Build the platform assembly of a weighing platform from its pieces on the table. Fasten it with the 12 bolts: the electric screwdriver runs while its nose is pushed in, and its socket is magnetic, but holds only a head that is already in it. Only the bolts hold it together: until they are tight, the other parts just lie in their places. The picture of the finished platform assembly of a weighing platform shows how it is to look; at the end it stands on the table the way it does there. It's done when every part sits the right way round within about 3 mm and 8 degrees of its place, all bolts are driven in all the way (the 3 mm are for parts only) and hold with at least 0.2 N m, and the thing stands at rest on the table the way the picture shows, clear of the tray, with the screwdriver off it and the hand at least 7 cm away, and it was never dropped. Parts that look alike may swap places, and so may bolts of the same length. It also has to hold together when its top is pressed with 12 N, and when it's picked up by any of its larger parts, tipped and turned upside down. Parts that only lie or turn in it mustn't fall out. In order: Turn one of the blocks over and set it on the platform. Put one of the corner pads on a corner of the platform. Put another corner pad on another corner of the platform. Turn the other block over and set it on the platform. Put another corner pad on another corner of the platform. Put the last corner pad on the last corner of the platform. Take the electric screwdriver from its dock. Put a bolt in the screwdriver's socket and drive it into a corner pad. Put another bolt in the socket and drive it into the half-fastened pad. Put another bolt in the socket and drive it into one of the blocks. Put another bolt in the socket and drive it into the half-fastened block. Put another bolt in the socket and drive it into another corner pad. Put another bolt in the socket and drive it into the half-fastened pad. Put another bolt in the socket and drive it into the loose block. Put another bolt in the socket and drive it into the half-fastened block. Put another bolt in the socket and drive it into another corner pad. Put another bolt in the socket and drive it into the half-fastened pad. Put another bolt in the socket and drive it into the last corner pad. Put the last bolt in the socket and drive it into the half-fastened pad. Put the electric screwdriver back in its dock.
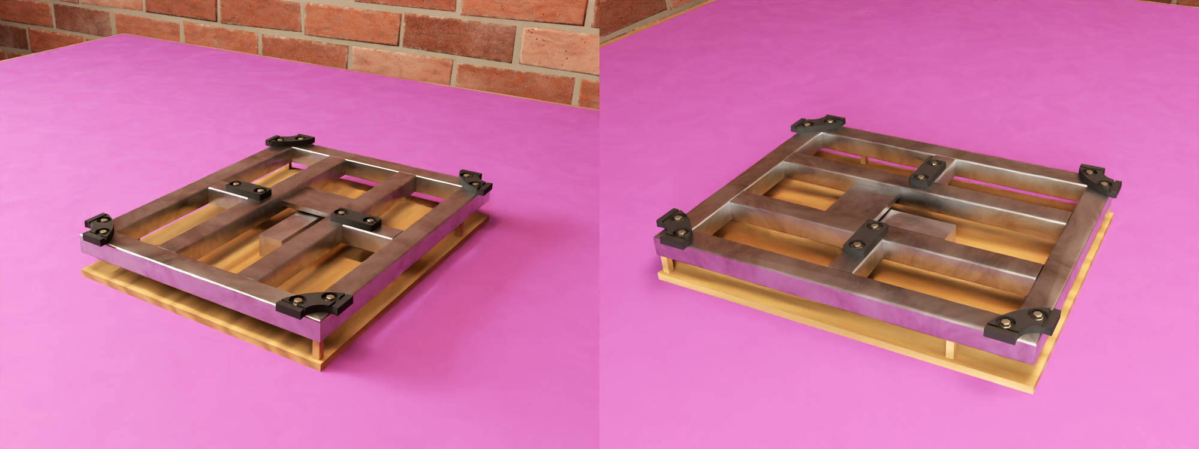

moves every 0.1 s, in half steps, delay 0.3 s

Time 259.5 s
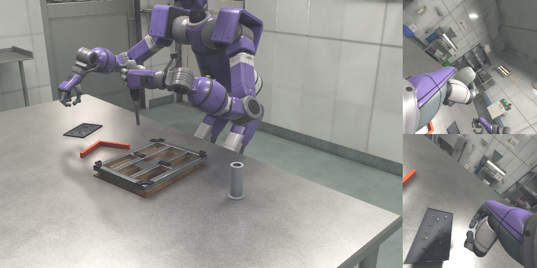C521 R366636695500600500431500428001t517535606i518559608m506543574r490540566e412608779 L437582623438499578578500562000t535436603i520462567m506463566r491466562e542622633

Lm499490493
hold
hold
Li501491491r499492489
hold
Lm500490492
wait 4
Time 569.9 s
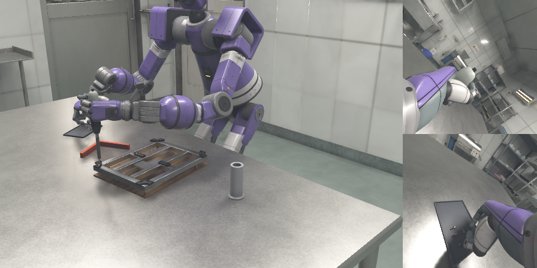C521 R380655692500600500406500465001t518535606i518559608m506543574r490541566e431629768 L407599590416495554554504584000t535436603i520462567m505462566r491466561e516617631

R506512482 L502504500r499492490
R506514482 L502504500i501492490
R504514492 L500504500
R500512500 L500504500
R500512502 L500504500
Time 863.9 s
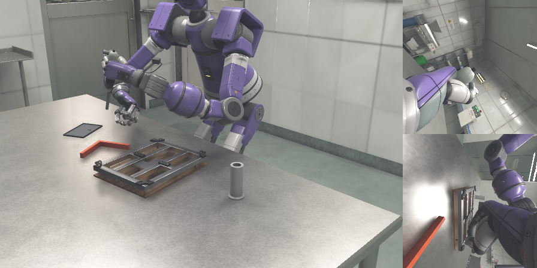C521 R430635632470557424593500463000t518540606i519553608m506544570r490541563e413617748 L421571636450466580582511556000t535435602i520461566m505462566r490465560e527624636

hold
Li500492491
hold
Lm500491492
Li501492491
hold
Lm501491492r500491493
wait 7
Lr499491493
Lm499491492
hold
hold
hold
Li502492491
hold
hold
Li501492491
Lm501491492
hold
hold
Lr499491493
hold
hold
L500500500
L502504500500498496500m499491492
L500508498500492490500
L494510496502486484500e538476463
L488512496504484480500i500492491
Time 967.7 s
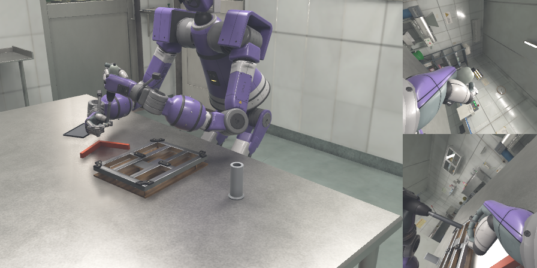C521 R418635627579506439438505421000t517539606i519552607m507543570r490541563e440633735 L423581631457466584586513549000t535435602i520461566m506462566r490464560e530630624

Lm499491492
hold
hold
hold
hold
Lm500491493
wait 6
Li500492491
hold
hold
Lm501491493
hold
Li501492491
Lr500492494
hold
hold
Lm500491493
hold
hold
Lm499491493r499492494
Li501492491
hold
hold
hold
hold
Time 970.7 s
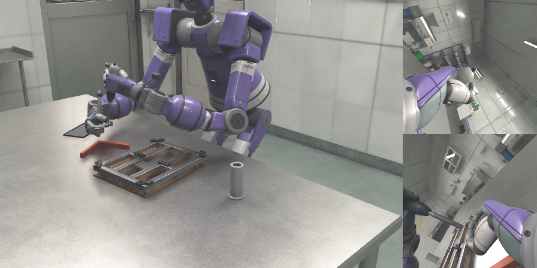C521 R418635627579506439439505421000t517539606i519552607m507543570r490541563e440633735 L423581632458466584586513549000t535435602i520461566m506462566r491464560e530630624

hold
hold
hold
hold
Lm501491493
hold
Lr499492494
hold
hold
Li502492491
hold
hold
Lm499491492
hold
Li501492492
Li500492492
hold
Lm500491493
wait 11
Li501492491
hold
hold
Lm501491493
hold
hold
hold
hold
R500496500500498500500 Lm500491493
R502488498500494500500
R502486496502490498500
R500488498
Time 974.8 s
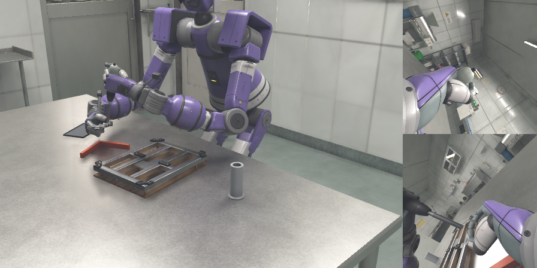C521 R418635627579506439439505421000t517539606i519552607m507543570r490541563e440633735 L423581632458466584586513549000t535435602i520461566m506462566r490464560e530630624

R500492498 Lm499491493
R502494500
R502496500498502502500
R500498500498506502500
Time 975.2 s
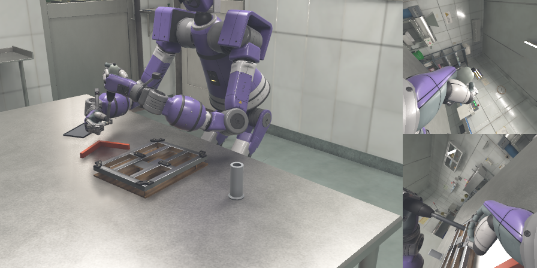C521 R418633627582506443442506418000t517539606i519552607m507543570r490541563e438632734 L423581632458466584586513549000t535435602i520461566m506462566r490464560e530630624

R500498500498508502500
R502498500498510502500
R502498500496512502500
R500498500496512502500
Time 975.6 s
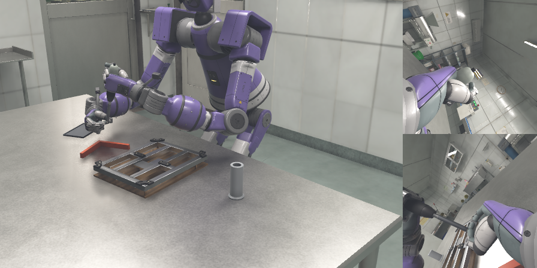C521 R418632627581506442442505419000t517539606i519552607m507543570r490541563e439632734 L423581632458466584586513549000t535435602i520461566m505462566r490464560e530630624

R500500500498510502500
R500502502498506502500
R498504502
R498506502 Lm501491493
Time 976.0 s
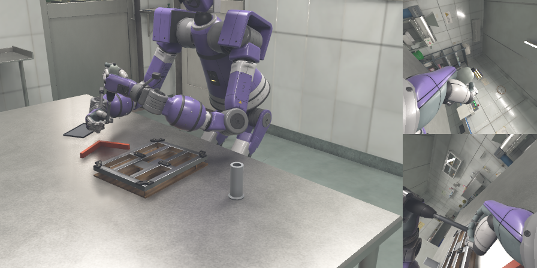C521 R418632627575506435434503425000t517539606i519552607m507543570r490541563e442633736 L423581632458466584586513549000t535435602i520461566m505462566r490464560e530630624

hold
hold
R500502500
hold
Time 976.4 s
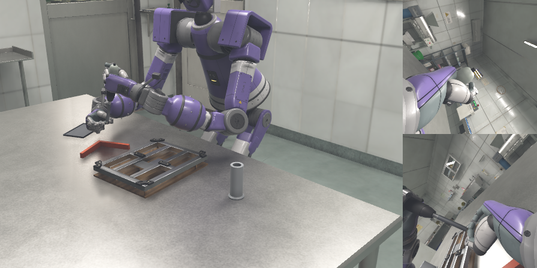C521 R418632627574506433432501426000t517539606i519552608m507543570r490541563e443634737 L423581632458466584586513549000t535435602i520461566m505462566r490464560e530630624

hold
hold
hold
Lm499492492
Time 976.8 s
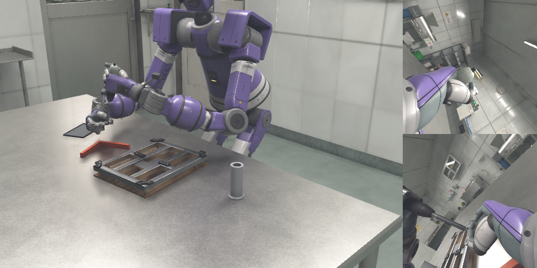C521 R418633627574506433432501426000t517539606i519552607m507543570r490541563e444634737 L423581632458466584586513549000t535435602i520461566m506462566r490464560e530630624

hold
hold
Ri500499500
Lm500491493
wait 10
Lm501491493
hold
hold
hold
Li501492492m500491493
hold
hold
hold
hold
hold
Ri500499499 Lm499491493
hold
hold
hold
Rt500501500
Rt500501500i500500501
Rt500499500i500501500
Rt500498500i500502500 Li501492491
Rt500497500i500503500
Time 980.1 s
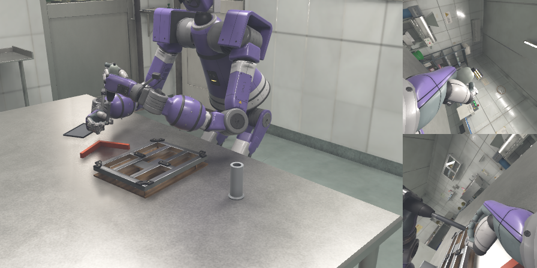C521 R418633627574506433432501426000t517539606i519552608m507543570r490541563e443634737 L423581632458466584586513549000t535435602i520461566m505462566r490464560e530630624

Rt500496500i499506500m500500502r500500501
Rt500498500r500500502 Lm501491493
Rm500500502r500500503
Rm500500502
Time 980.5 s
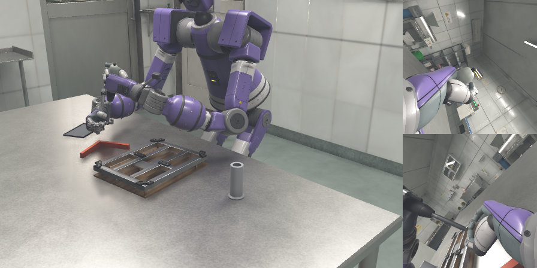C521 R418633627574506433432501426000t517537606i519554608m507543570r490541563e443634737 L423581632458466584586513549000t535435602i520461566m505462566r490464560e530630624

hold
R494500508 L506496492
R480498518m499500501 L514490478
R470494528504500504500 L523488458498498500500
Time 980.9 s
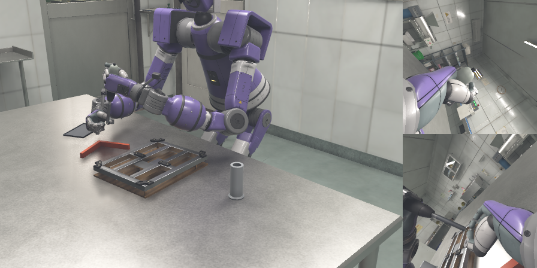C521 R418633627574506433432501426001t517535606i518559608m507543573r490541566e443634737 L423581632458466584586513549000t535435602i520461566m506462566r490464560e530630624

R465488538512500512500m500500501 L529494434496494498500
R463480545520500522500 L529502416496490496500m499492492
R459474549530500534500 L529506406494486494500e530482468
R457470551537500542500 L529510402494482492500
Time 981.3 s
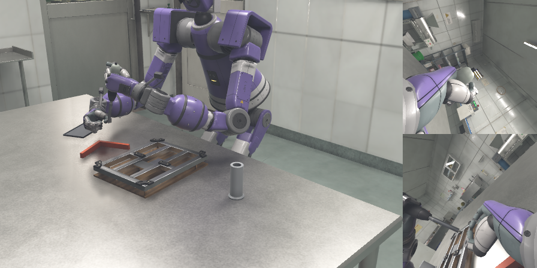C521 R414632630573508433432501426001t517535606i518559608m506543574r490541566e442633739 L425580627457466584586513550000t535435602i520461566m506462566r490464560e532629621

R457468551539500545500 L529508402492476490500m500491493
R461466551541500545500 L527508402490470488500
R463466551541500543500 L527510404492468486500
R463466549541500545500t500499500 L527510404492466484500e550470465
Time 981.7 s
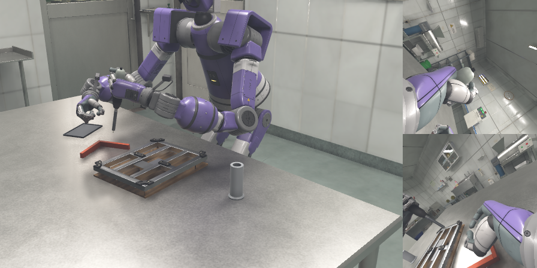C521 R405628641568538437432501427001t517535606i518559608m507543574r490541566e430623751 L431581607447471580581512558000t535435602i520461566m505462565r490464560e538625615

R469472540541500545500 L527510406492466484500
R474474534541500543500 L525512408494468484500
R478476532543500545500 L525514406496470484500
R482480528543500543500 L523518410496474486500
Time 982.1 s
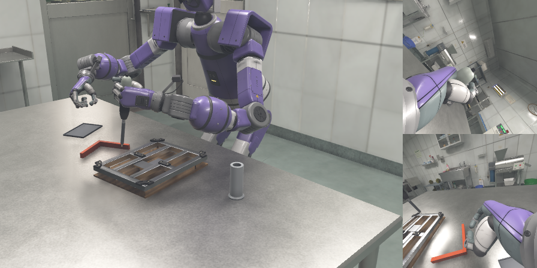C521 R396623653548575455431500427001t517535606i518559608m507543574r490541566e417606759 L436584584427482566566508575000t535435602i520461566m505462566r490464560e547620608

R484484522539500541500 L523526416496478490500
R486486516532500534500 L517534434498484492500
R490490512522500524500 L511538456498490494500
R494494510512498514500 L506538474
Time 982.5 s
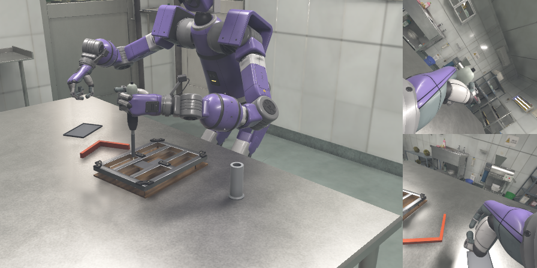C521 R390619661519597482431500428002t517534606i518559608m507543574r490541566e410596758 L441588564413492550549505587000t535435602i520461566m505462566r490464560e553614603

R498498506 L502534490
L500522498
hold
hold
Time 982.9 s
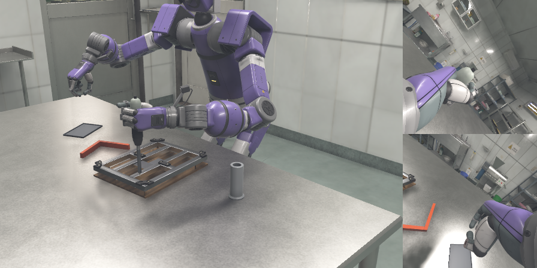C521 R387617664500600499431499428002t517534606i518559608m507543574r490541566e407594754 L444596552410496543542504590000t535435602i520461566m505462566r490464560e550616604

L500498500500500498500
hold
hold
hold
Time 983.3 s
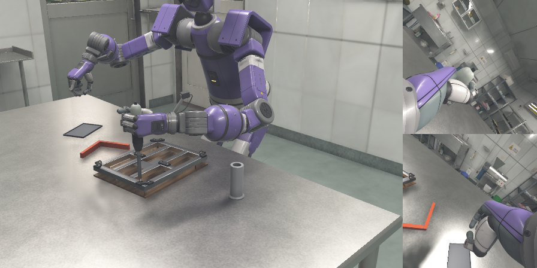C521 R387616665500600500431500427002t517534606i518559608m507543574r490541566e407594754 L444599552410496542542504591000t535435602i520461566m505462566r490464560e549617605

hold
hold
Lm501491493
hold
Li500492492
Lm500491493
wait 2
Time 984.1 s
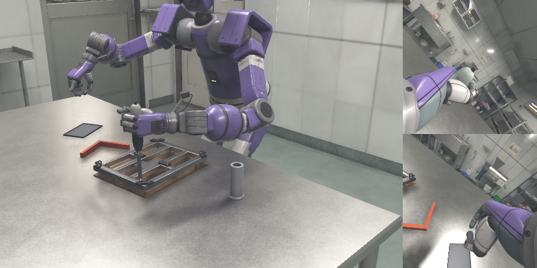C521 R387617665500600500431500427002t517534606i518559608m507543574r490541566e407594754 L444599552410496542542504591000t535435602i520461566m506462566r490464560e550617605

hold
hold
hold
Li501492491
hold
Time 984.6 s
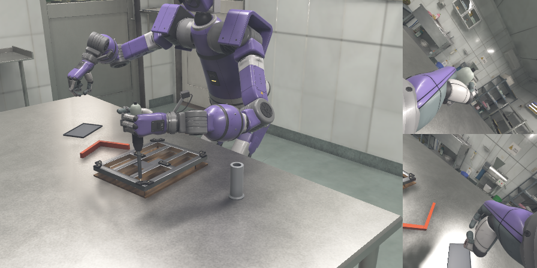C521 R387617665500600500431500427002t517534606i518559608m507543574r490541566e407594754 L444599552410496542542504591000t535435602i520461566m506462566r490464560e550617605

Lm499491493
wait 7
Li502492491m501491493
hold
hold
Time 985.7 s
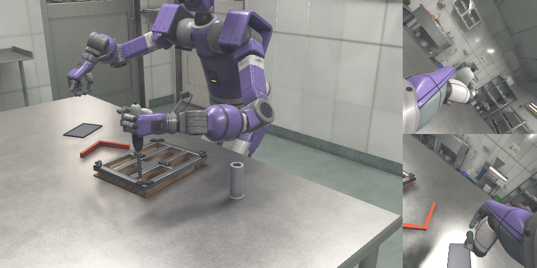C521 R387617665500600500431500427002t517534606i518559608m507543574r490541566e407594754 L444599552410496542542504591000t535435602i520461566m506462566r490464560e550617605

hold
hold
hold
Li500492491
Lm499491493
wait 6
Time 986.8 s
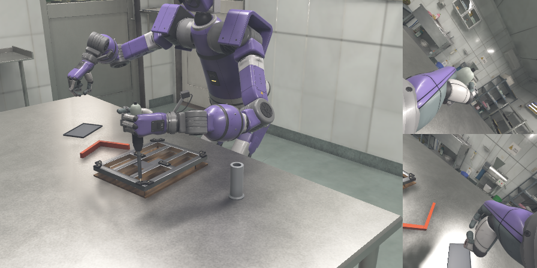C521 R387617665500600500431500427002t517534606i518559608m507543574r490541566e407594754 L444599552410496542542504591000t535435602i520461566m505462566r490464560e550617605

L500502500
L500506500
L500506500m501491493
L502504500
L502504500
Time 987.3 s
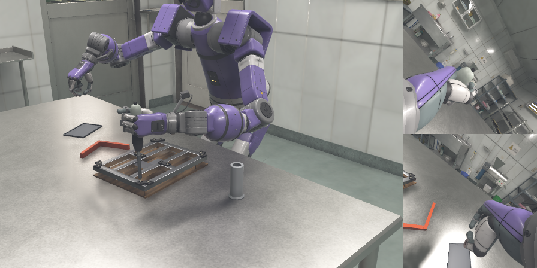C521 R387617665500600500431500427002t517534606i518559608m507543574r490541566e407594754 L444599552410496542542504591000t535435602i520461566m505462566r490464560e549617605

L500504502
L500502502i501492492
L500500500r500492495
hold
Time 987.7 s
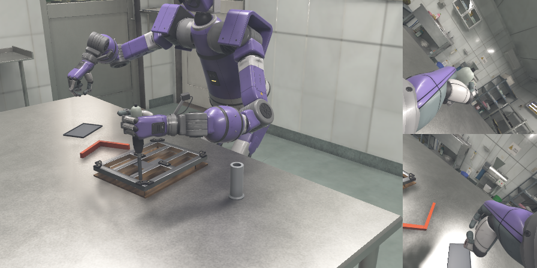C521 R387617665500600500431500427002t517534606i518559608m507543574r490541566e407594754 L444601552410496542542504591000t535435602i520461566m506462566r490464560e549618606

hold
Lm499492492
hold
L500504500
L498510500i501492491r499492494
L496514502
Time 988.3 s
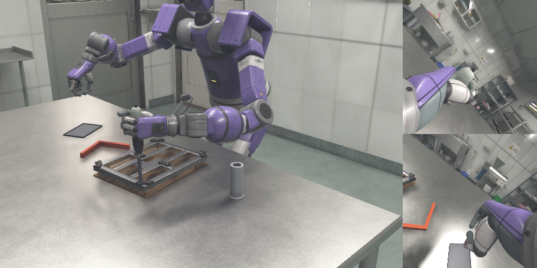C521 R387617665500600500431500427002t517534606i518559608m507543574r490541566e407594754 L444601552410496542542504591000t535435602i520461566m506461566r491464560e549618606

L496516502
hold
L498512500
Lm500491493
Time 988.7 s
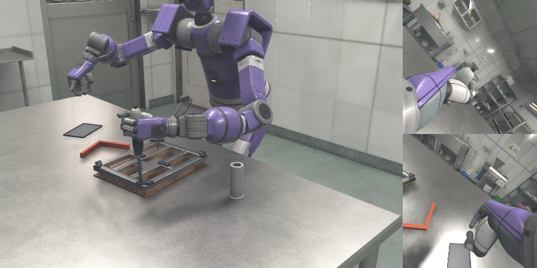C521 R387616665500600499431499427002t517534606i518559608m507543574r490541566e407594754 L444602552409496542542504591000t535435602i520461566m505462566r491464560e548618607

hold
hold
hold
Lr498492494
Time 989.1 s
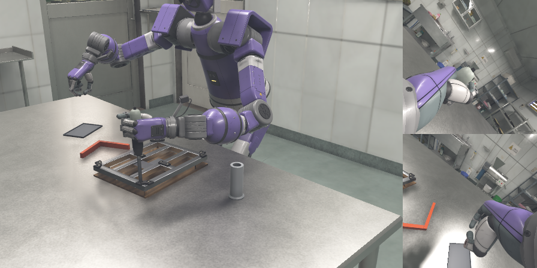C521 R387616665500600499431499427002t517534606i518559608m507543574r490541566e407594754 L443603552409497542542504591000t535435602i520461566m505462566r491464560e548619607

hold
L500510502
hold
hold
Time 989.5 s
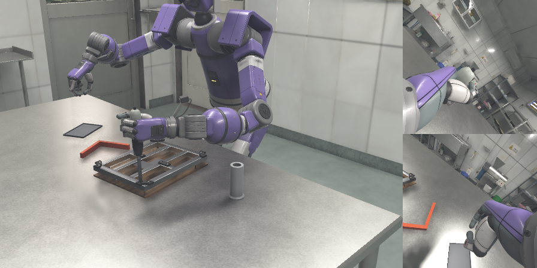C521 R387616665500600499431500427002t517534606i518559608m507543574r490541566e407594754 L443603552409498542542504591000t535435602i520461566m505462566r490464560e548619607

L500510500502500502500
hold
Lr500492494
hold
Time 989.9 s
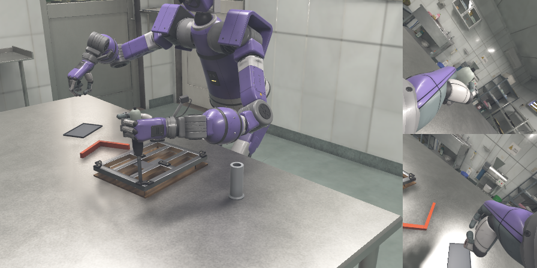C521 R387616665500600499431499427002t517534606i518559608m507543574r490541566e407594754 L443603552409498542542504591000t535435602i520461566m505462566r490464560e548619607

hold
hold
hold
L500510500
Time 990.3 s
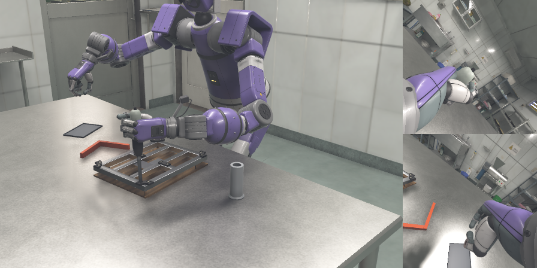C521 R387616665500600499431499427002t517534606i518559608m507543574r490541566e407594754 L443603552409498542542504591000t535435602i520461566m505462566r491464560e548619607

hold
Li501493491
Lm501492493
hold
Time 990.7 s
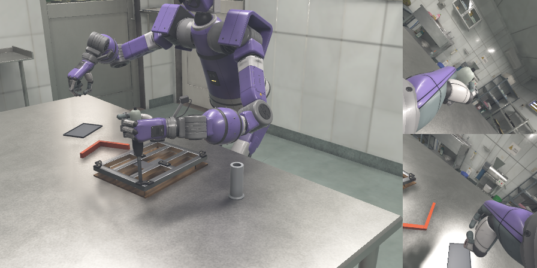C521 R387616665500600499431499427002t517534606i518559608m507543574r490541566e407594754 L443604552409497542542504591000t535435602i520461566m505462566r491464560e548619607

L500510500
hold
hold
Lm499492493
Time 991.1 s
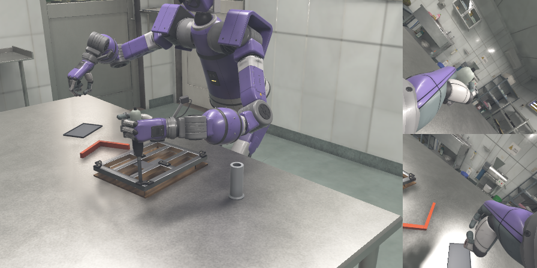C521 R387616665500600499431499427002t517534606i518559608m507543574r490541566e407594754 L443604552409497542542504591000t535435602i520461566m506462566r491464560e548619607

L498510500r498493494
hold
hold
L500510500
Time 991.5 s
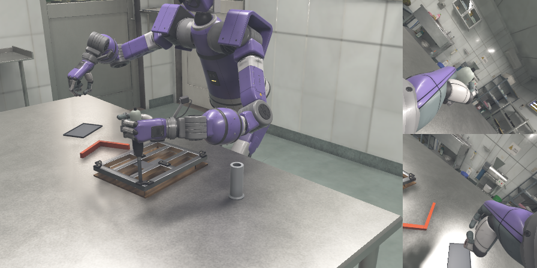C521 R387616665500600499431499427002t517534606i518559608m507543574r490541566e407594754 L443604552409497542542504591000t535435602i520461566m506462566r491464560e548619607

hold
Li500492491
Lr500492494
hold
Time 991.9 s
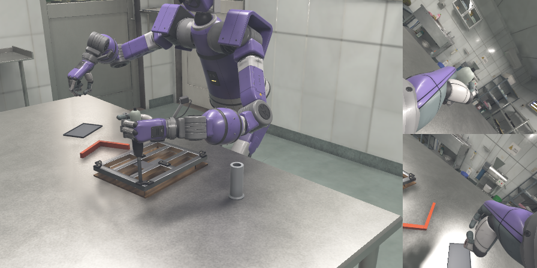C521 R387616665500600499431499427002t517534606i518559608m507543574r490541566e407594754 L443604552409497542542504591000t535435602i520461566m505462566r490464560e548619607

L500510502m500492492
hold
hold
hold
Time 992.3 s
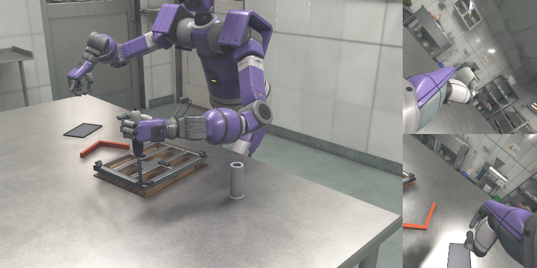C521 R387616665500600499431499427002t517534606i518559608m507543574r490541566e407594754 L443604552409497542541504591000t535435602i520461566m505462566r490464560e548619607

hold
hold
hold
hold
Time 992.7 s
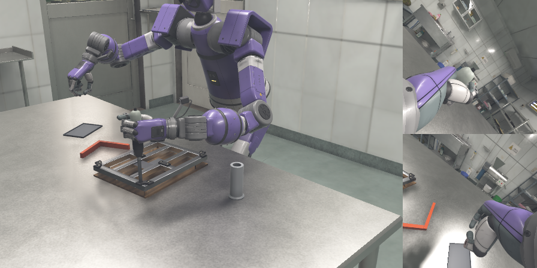C521 R387616665500600499431499427002t517534606i518559608m507543574r490541566e407594754 L443604552409497542542504591000t535435602i520461566m505462566r490464560e548619607

hold
hold
L500506500
L502500498i501493491e504498498
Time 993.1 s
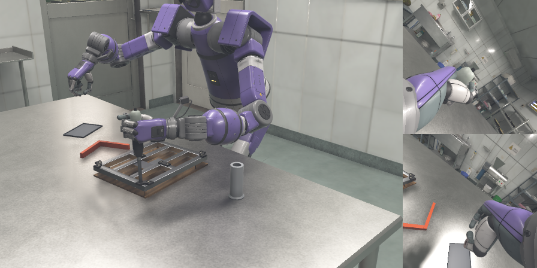C521 R387616665500600499431499427002t517534606i518559608m507543574r490541566e407594754 L443604552409497542542504591000t535435602i520461566m505462566r490464560e548619607

L504492498
L504486500
L502472500
L502454500i501492491
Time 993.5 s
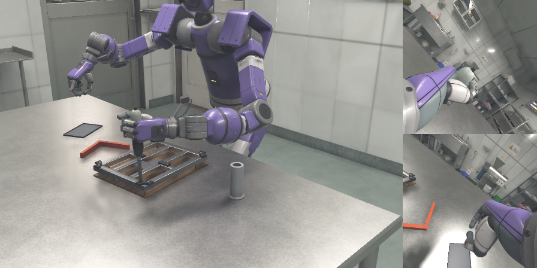C521 R387617665500600500431500427002t517534606i518559608m507543574r490541566e407594754 L444603552409497542542504591000t535435602i520461566m505462566r490464560e549618606

L506440500
R500500500 L516428500500498498500m500491493r499492494
L538426495498496498500
L564436495498494498500e574454485
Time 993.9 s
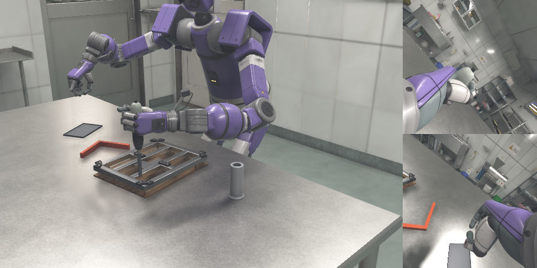C521 R387616665500600499431500427002t517534606i518559608m507543574r490541566e407594754 L444596552409496542542504591000t535435602i520461566m505462566r490464560e550616605

L584454493500490500500
L592474491500488500500
L594490493500486500500
L596494493498484500500
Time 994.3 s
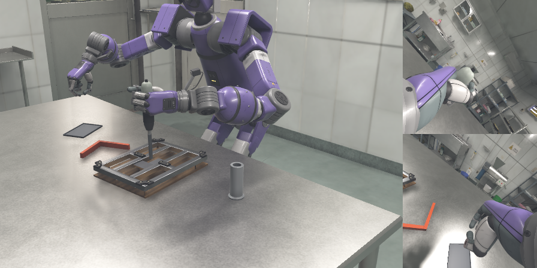C521 R387616665500600499431499427002t517534606i518559608m507543574r490541566e407594754 L454582551408496538538504592000t535435602i520461566m505462566r490464560e562608600

L596498495498484500500
L596500493498482500500
L598500491500484500500
L598500491500486500500
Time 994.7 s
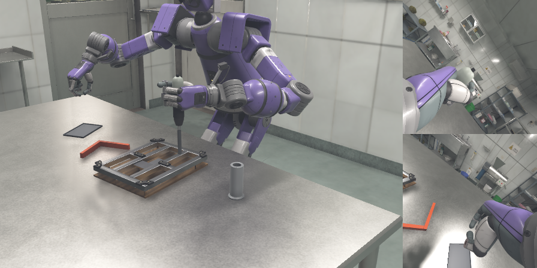C521 R387616665500600499431500427002t517534606i518559608m507543574r490541566e408594754 L475579549404496527527504596000t535435602i520461566m505462566r490464560e581602605

L592502491498488500500e537516552
L582504491498490498500
L572506491500492498500
L562508493500494500500
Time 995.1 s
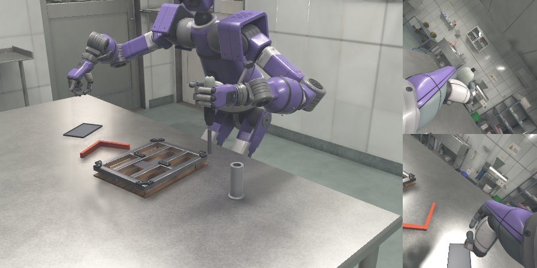C521 R387616665500600499431500427002t517534606i518559608m507543574r490541566e408594754 L496579547401496515515504599000t535435602i520461566m505462566r490464560e594602615

L548512495i501492492
L532514496
L516510498
hold
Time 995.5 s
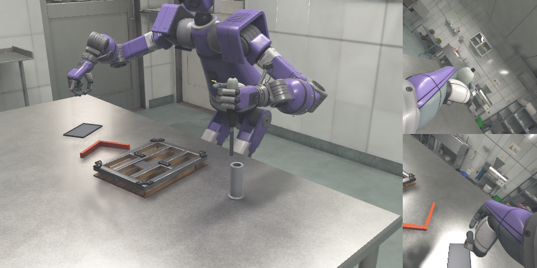C521 R387616665500600499431500427002t517534606i518559608m507543574r490541566e407594754 L509580545401496510510504599000t535435602i520461566m505462566r490464560e598606624

L500500500
hold
hold
hold
hold
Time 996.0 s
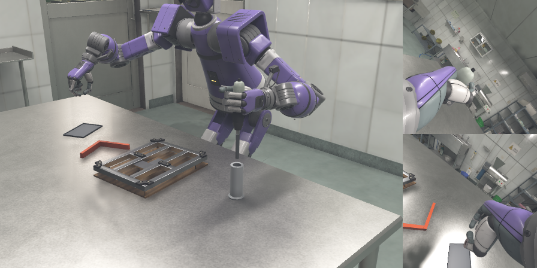C521 R387616665500600500431500427002t517534606i518559608m507543574r490541566e407594754 L513582544401495510510504599000t535435602i520461566m505462566r490464560e597609626

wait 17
Lr500492494
hold
hold
hold
hold
Li501492491
hold
Lm501491493
hold
Lr499492494
hold
Lm500491493
hold
hold
L500502500m499491493
L500508500
L502518500
L502526502
L500534502
